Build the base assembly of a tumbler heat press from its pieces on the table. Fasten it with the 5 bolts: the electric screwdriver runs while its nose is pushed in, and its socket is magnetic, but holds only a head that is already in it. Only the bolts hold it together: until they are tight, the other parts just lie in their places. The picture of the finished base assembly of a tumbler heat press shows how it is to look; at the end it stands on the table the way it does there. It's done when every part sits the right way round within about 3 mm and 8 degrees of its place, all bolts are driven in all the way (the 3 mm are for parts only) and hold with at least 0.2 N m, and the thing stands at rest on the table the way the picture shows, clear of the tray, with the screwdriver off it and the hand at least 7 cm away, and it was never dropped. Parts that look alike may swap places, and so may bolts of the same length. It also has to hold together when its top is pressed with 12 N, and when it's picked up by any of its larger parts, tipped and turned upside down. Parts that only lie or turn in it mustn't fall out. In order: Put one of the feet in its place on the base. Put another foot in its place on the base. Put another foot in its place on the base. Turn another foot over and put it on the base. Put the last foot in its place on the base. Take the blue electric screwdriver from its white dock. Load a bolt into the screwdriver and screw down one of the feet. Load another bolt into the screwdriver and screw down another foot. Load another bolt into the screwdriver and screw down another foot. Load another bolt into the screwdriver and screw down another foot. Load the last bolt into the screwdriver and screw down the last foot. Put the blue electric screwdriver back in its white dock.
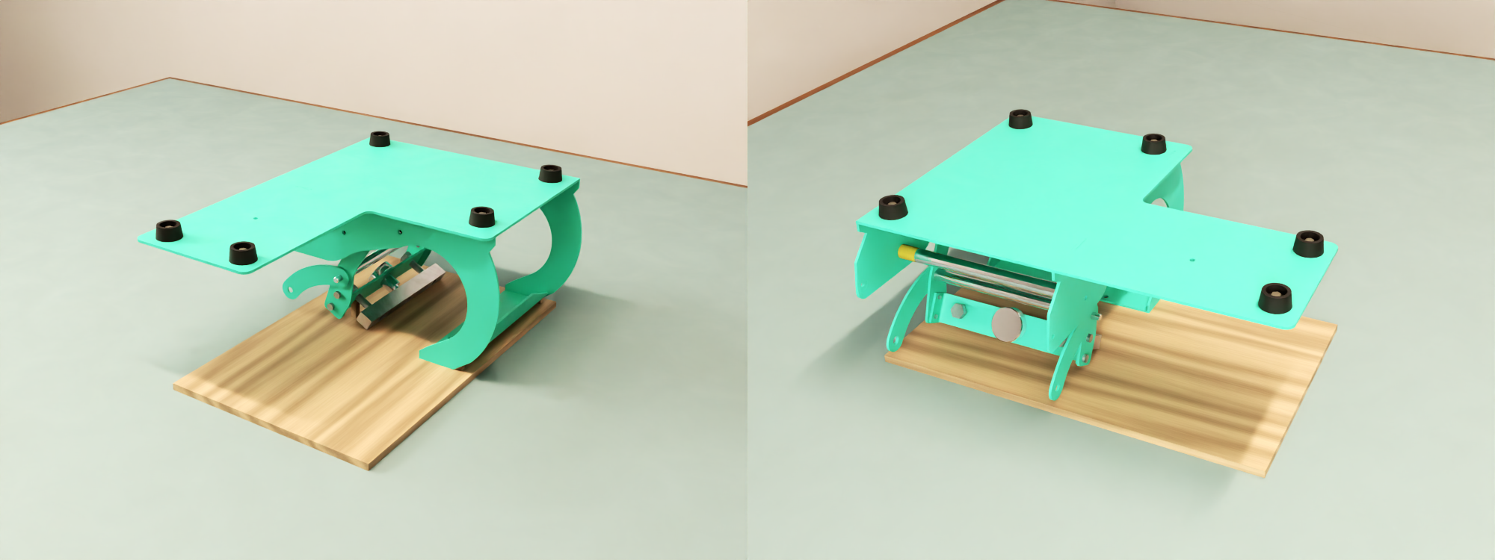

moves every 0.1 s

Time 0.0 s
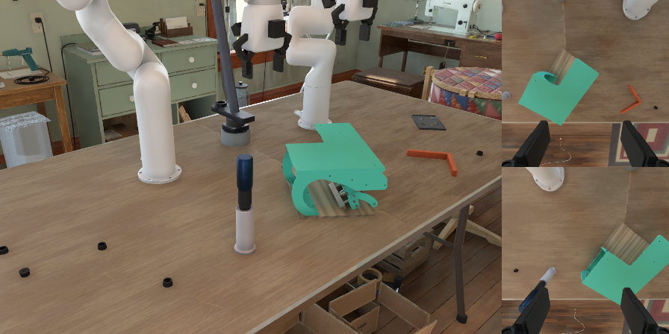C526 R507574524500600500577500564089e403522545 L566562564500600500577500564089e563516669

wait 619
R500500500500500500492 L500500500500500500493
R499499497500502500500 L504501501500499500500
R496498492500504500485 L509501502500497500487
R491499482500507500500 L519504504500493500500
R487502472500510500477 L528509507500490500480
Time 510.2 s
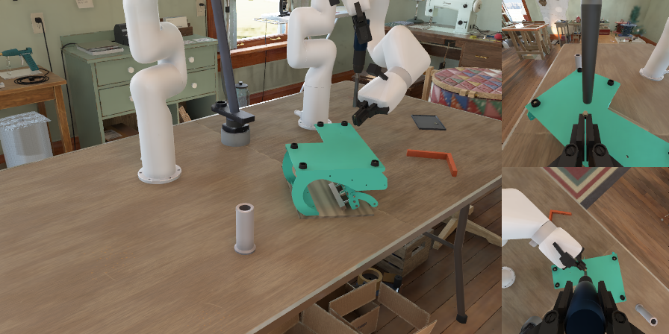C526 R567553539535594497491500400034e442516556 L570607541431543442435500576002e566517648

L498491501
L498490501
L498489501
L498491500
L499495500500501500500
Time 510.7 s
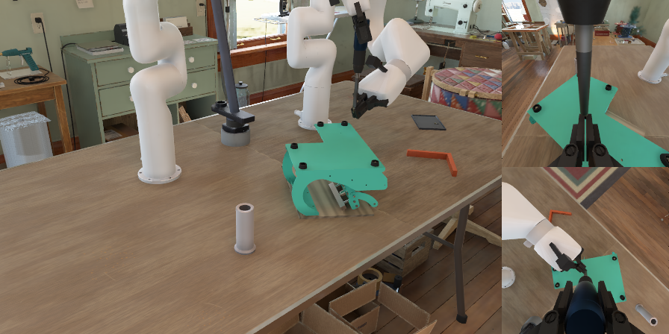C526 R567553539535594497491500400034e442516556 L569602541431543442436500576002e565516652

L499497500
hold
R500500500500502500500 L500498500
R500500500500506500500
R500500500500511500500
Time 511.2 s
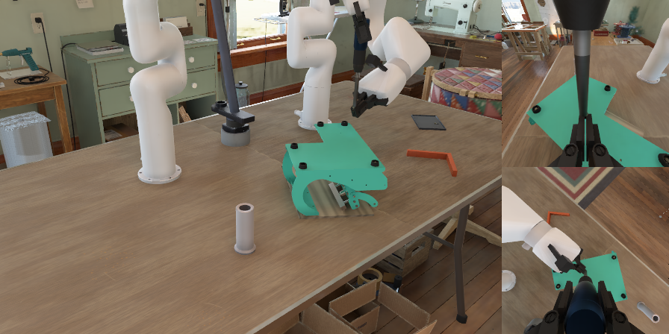C526 R567553539535594495485500401034e442516556 L569602541431544442436500577002e565516652

R500500500500515500500
R500500499500518500500
R500500499500519500500
R500500500500516500500
R500500500500512500500
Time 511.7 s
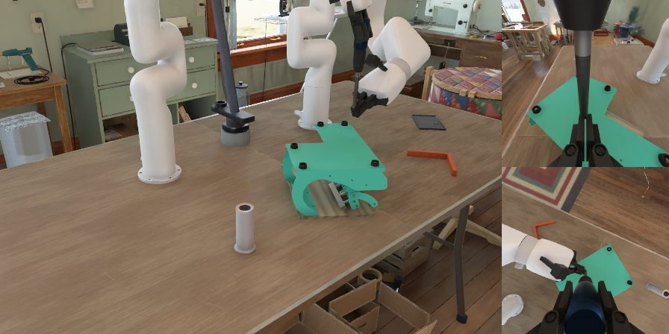C526 R567553538532594484456500410034e443516556 L569602541431543442436500577002e565516652

R500500499500507500500
R500500499500503500500
hold
L500499500
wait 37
L501499500
L502499499
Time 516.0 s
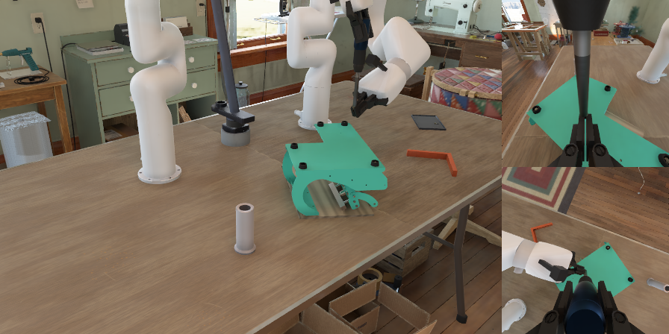C526 R567553538531594483452500412034e444516556 L569602541431544442436500577002e565516652

L503499499
hold
hold
hold
R500500500500497500500
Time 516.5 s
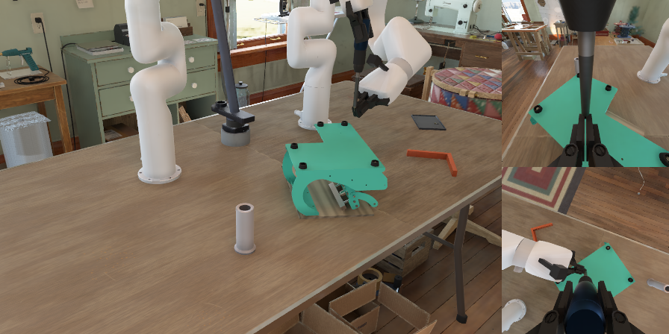C526 R567553538531594483452500412034e443516556 L570601541431544442436500577002e565516652

R500500500500493500500
R500499500500488500500 L499499501
R500499500500485501500
R500499500500483500500
R499500500500483500500
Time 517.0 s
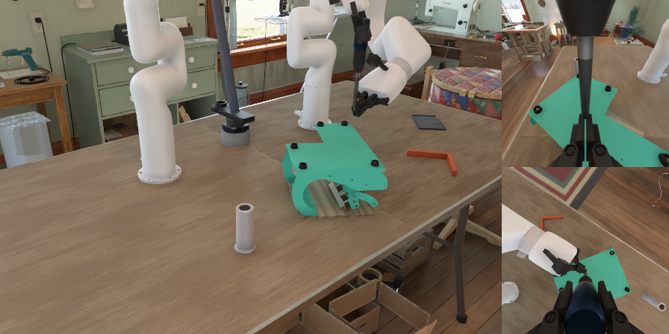C526 R567553538534594492476500403034e442516556 L569601541431543442436500577002e565516652

R499499501500482500500
R500499501499483500500
R500499500500486500500
R499498500500490500500
R499498500500494500500
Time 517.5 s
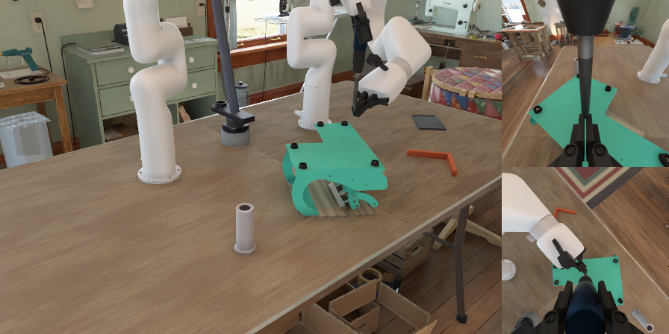C526 R567553539536593501501500400034e442516556 L569601541431543442436500577001e565516652

hold
R500499500
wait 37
L500500500500500500514
L500500500500500500505
hold
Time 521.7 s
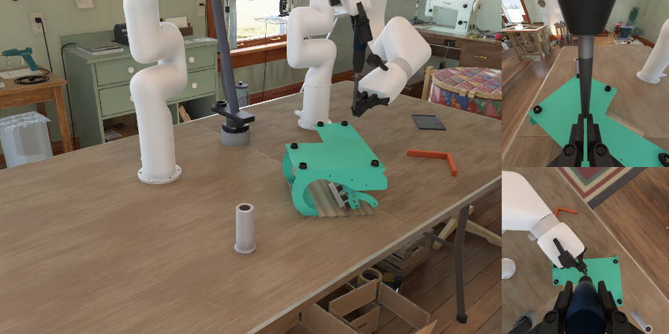C526 R567553539535594501502500400034e442516556 L569601541431543442436500577009e565516652

hold
hold
hold
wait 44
L502501501
L505501503
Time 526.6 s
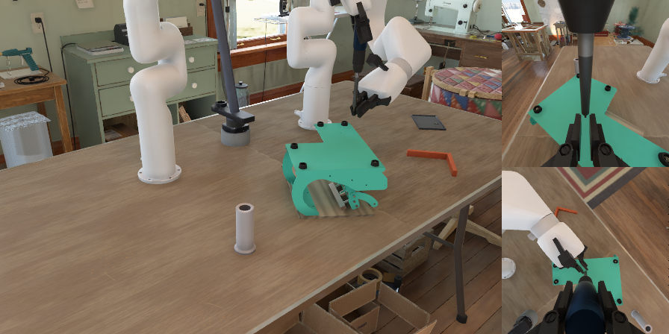C526 R567553539535594501502500400034e442516556 L570601542431543442436500577011e565516652

L510500504501498500500
L512498505501496499500
R497497497 L516497504502492497500
R493494493 L520498503504489496500
R486492485 L520498500506487495500
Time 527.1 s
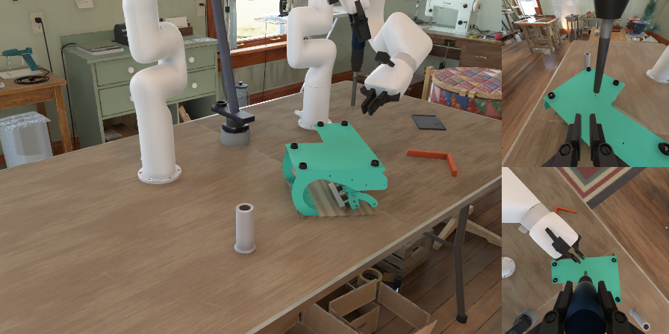C526 R565552537535594501502500400034e441516556 L578601544441549436426500568011e563515657

R478495478 L521498499507485494500
R472501469 L519496499507484494500
R468507464 L520496500507482495500
R466511462 L520497501507483495500
R465513464 L520500503508483495500
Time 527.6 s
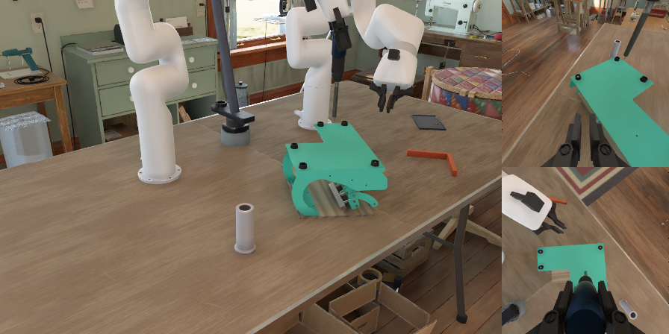C526 R549555519536593501502500400034e432515559 L589599544466562429410499543011e559515665

R466517464 L521499504508482496500
R469521466 L519499505508483497500
R472524471 L519501507508483497500
R473524473 L519501508508483497500
R481521482 L518502509508483498500
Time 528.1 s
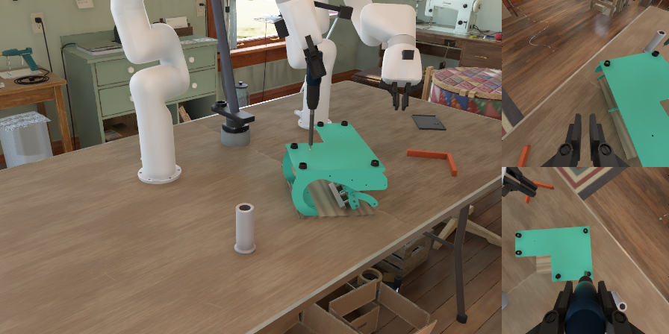C526 R534567503535593501502500400034e425516562 L600599548492574433401500512011e556516668

R487519488 L518502510508482499500
R494510495 L518502510508483500500
R497505498 L518503510508483500500
R500501500 L518503511508483501500
L518503512507482501500
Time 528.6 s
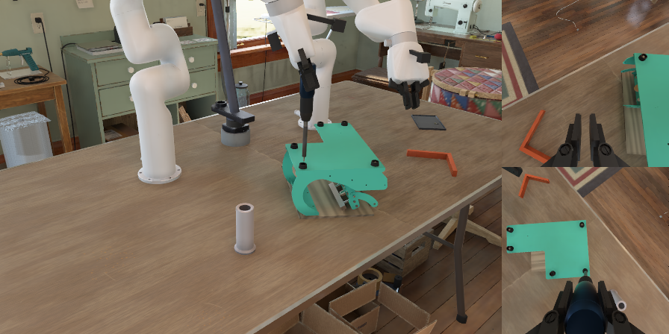C526 R532571500535594501502500400034e423516563 L609601554511583445402500480011e551516667

L519503512507482501500
L518504513507483502500
L518503514507482503500
L516503514507482503500
L516503514507482503500
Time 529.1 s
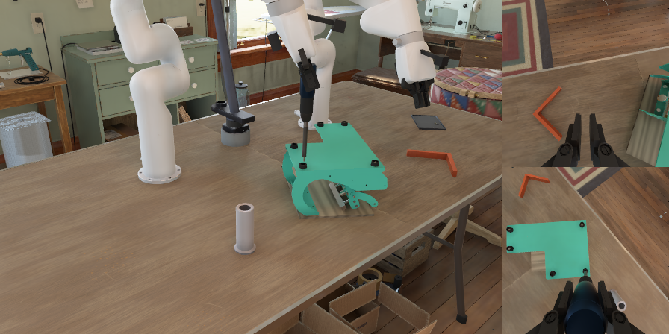C526 R532572500535594501502500400034e424516563 L619603561522590462414500449011e547516664

L517503516506483504500
L516502515506483504500
L516503515506482504500
L515504515505482505500
L515504515504483505500
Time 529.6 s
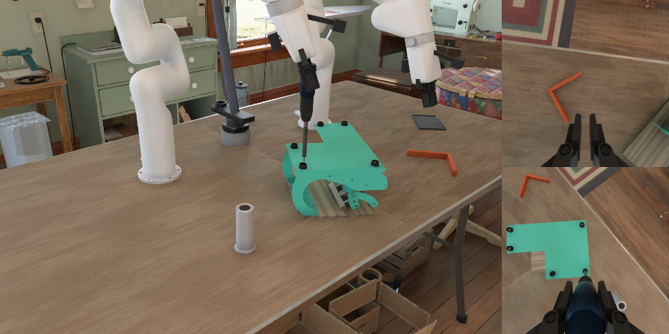C526 R532572500535594501502500400034e424516563 L627604569524595478435499424011e548516660

L514503514504483505500
L514503514505482505500
L514503514504482505500
L513504514503482505500
L514505514503482506500
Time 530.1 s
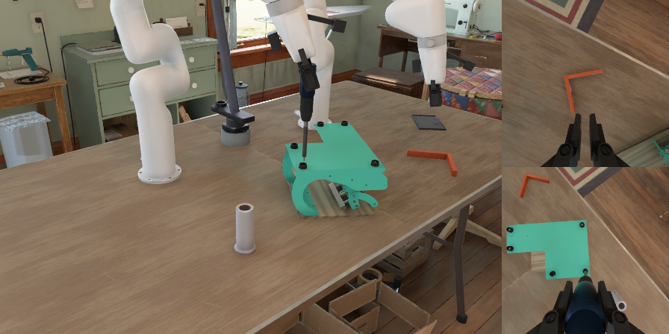C526 R532572500535594501502500400034e424516563 L634606577519598492463500407011e553516656

L514504515502482506500
L514505515502482506500
L514504514501482506500
L513504515501482506500
L513504515501482505500
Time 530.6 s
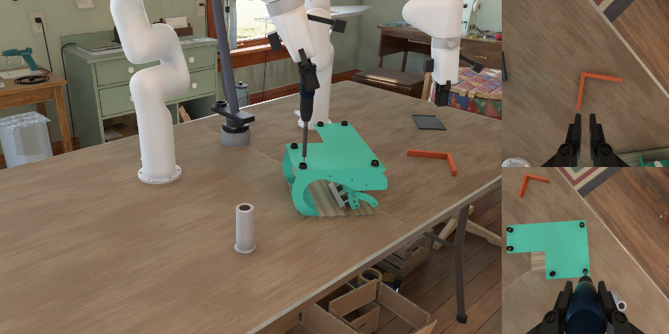C526 R532572500535594501502500400034e424516563 L641609585510600499497500400011e560515655

L512505514501483505500
L513505515500483506500
L514505516499482505500
L514506517499482505500
L513506516499482505500
